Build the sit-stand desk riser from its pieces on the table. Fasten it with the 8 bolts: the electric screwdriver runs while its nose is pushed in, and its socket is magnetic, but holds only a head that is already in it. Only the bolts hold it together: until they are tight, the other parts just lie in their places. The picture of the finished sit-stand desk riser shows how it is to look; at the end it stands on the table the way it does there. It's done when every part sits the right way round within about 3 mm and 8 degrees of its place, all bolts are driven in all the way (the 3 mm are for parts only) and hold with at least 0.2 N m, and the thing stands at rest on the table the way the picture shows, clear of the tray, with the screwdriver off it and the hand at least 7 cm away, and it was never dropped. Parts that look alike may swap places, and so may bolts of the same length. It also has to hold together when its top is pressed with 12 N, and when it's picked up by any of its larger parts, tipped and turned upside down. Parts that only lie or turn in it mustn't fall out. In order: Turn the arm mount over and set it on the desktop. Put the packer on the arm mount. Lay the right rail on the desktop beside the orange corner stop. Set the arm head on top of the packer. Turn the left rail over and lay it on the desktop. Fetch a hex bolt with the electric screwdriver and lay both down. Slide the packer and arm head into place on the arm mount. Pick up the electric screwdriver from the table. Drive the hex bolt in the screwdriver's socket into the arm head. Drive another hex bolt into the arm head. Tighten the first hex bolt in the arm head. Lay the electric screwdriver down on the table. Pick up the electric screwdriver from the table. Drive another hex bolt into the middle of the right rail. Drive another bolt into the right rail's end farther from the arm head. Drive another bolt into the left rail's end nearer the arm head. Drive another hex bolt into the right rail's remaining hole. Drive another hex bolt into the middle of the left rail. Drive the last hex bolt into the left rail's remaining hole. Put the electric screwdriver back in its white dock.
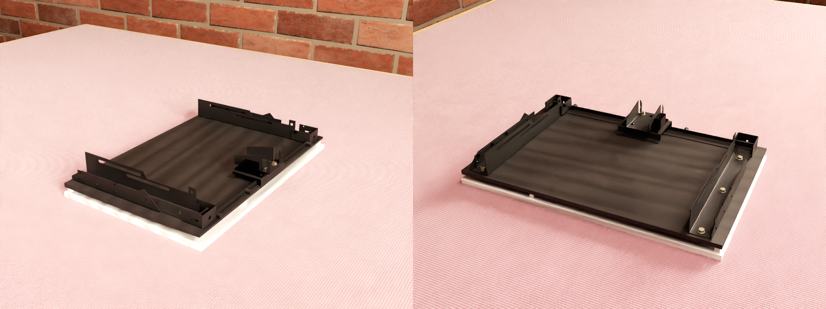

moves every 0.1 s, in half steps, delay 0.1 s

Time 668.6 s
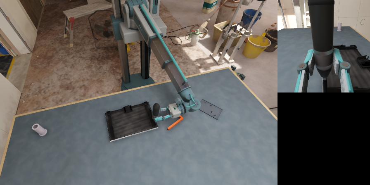C552 R520686350404500473473497596034e565679390

hold
hold
R498500502
R500500502
hold
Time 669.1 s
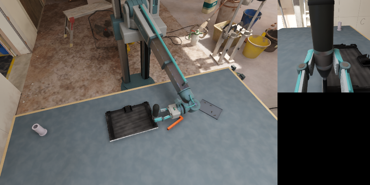C552 R520687350404501473473498596034e565680390

R502500502
R502500502
R500500502
hold
R498500500
R500500498
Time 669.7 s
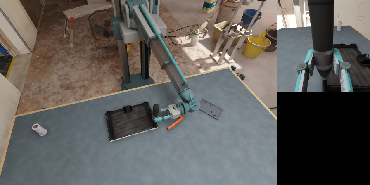C552 R520687351404501473473498596034e565681390

R502500498
hold
R502500500
R500502502
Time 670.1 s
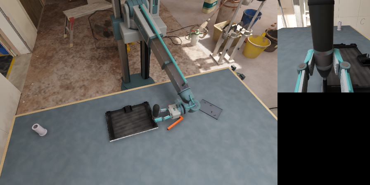C552 R520687350404501473473497596034e565681390

hold
R498500500
hold
hold
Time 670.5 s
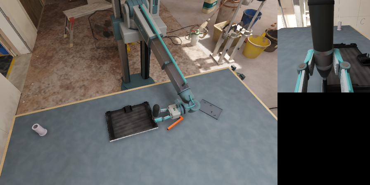C552 R520688351404501473473498596034e565681390

hold
hold
hold
hold
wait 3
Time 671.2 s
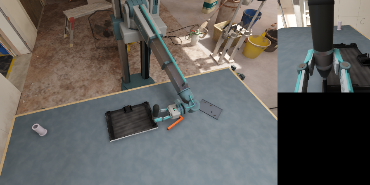C552 R520688350404501473473497596034e565681390

hold
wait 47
R500500502
R500502502
R500504502
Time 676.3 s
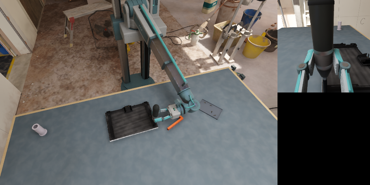C552 R520688351404501473473498596034e565681390

R500506500
R500510500
R500510500
R500508500
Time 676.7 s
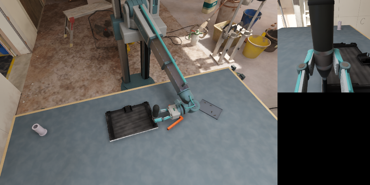C552 R520689351404500473473498596034e565682390

hold
hold
hold
R498506500
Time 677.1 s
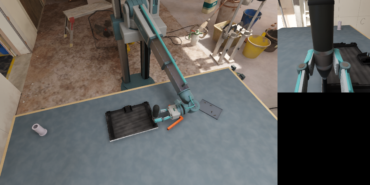C552 R520689351404500473473498596034e565683390

hold
R500506500
hold
R500508498
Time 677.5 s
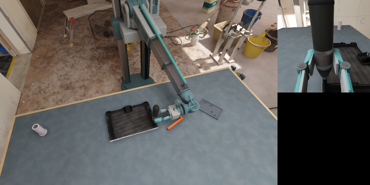C552 R520689351404500473473498596034e565683390

hold
hold
hold
R500506498
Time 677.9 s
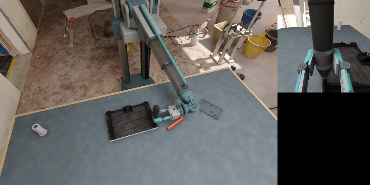C552 R520690351404500473473498596034e565683390

hold
R502508498
hold
hold
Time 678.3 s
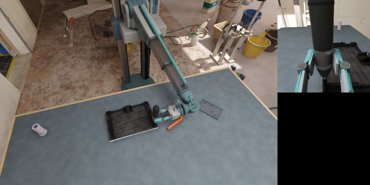C552 R520690351404500473473498596034e565683390

hold
R500508498
hold
hold
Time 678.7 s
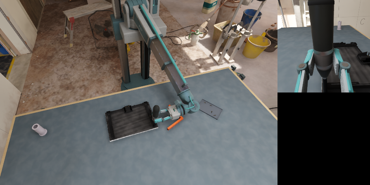C552 R520690351404500473473497596034e566684390

hold
hold
R500508500
hold
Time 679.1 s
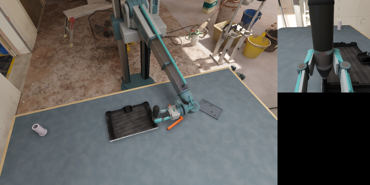C552 R520690351404500473473497596034e566684390

hold
hold
hold
R500508500
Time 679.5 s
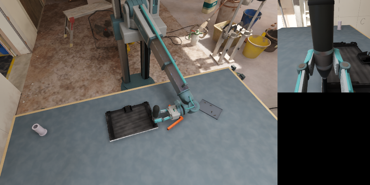C552 R520690351404500473473498596034e565684390

hold
hold
hold
R500508500
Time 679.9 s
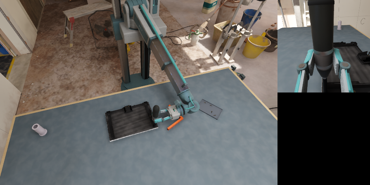C552 R520691351404500473473498596034e565684390

R502508500
hold
R502508498
hold
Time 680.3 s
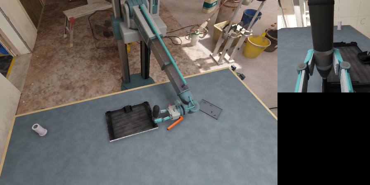C552 R520691351404499473473498596034e566684390

hold
hold
hold
hold
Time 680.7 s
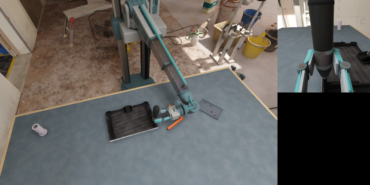C552 R520691351404499472472497596034e566685390

hold
hold
hold
hold
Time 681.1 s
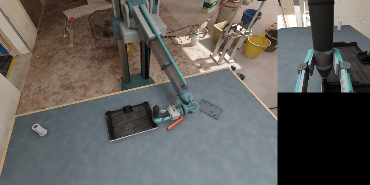C552 R520691351404499473473498596034e566685390

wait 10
R502504500
R502502500
R500498500500498498500
R500496500500496498500
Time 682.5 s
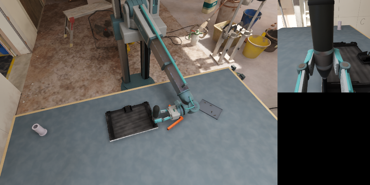C552 R520691351404499473473498596034e566684390

R500494500502494498500
R500494500502492500500
R500494500
R500492502500496500500
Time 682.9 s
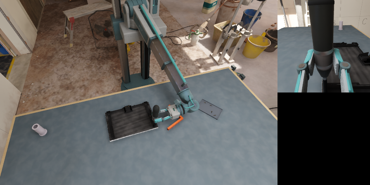C552 R520690351404500470470498595034e565683391

hold
R500492502
hold
R500498500
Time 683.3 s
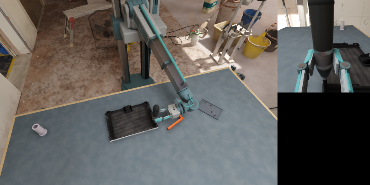C552 R520689351405500469469498595034e565682393

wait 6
R500496500
R500488500
R500474500
R502452500
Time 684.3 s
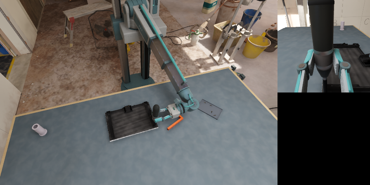C552 R520688351405500469469498595034e565682393

R508436501504498497500
R531446506517494492500
R560468512530488484500
R591498517543482478500
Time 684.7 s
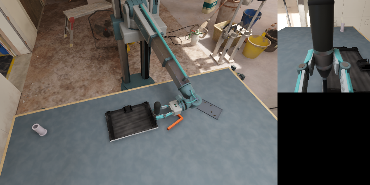C552 R522680351406504467467494594034e565674393

R612516521553476474500
R624528521557472472500
R628530520559468472500
R628532520557464472500
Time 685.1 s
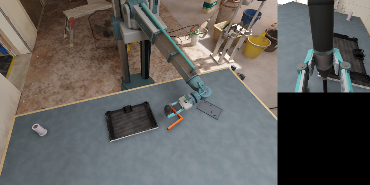C552 R540684353412527460454474585034e576664399

R626530521557462472500
R628534520553458472500
R630538522550456471500
R632536522548452471500
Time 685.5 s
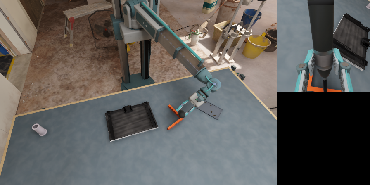C552 R560690356427553456433460563034e586656404

R634532521546450471500
R632528522544448472500
R632528522540446470500
R632530520536442471500
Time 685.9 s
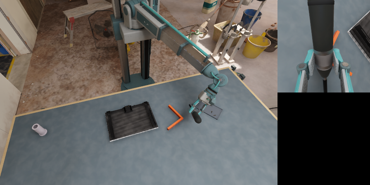C552 R582697359449574456414459531034e594650407

R630530520534440469500
R630532518530440470500
R632530520528438470500
R632530522524438468500
